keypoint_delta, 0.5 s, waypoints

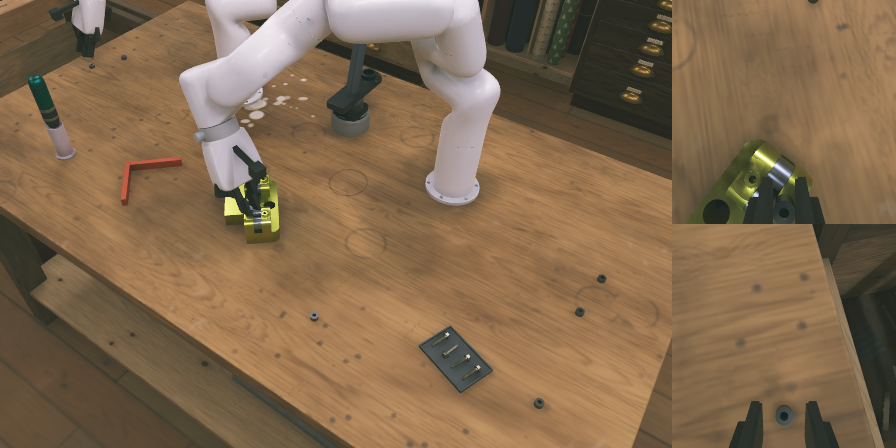R -714 878 1548, -30 91 -29, -68 0 73, 30. L -176 846 876, 28 91 -31, -74 0 -67, 15. Camera 947, 0 72 69, 100 -1 0

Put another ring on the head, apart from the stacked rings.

R500501500 L500498500489500490511500510
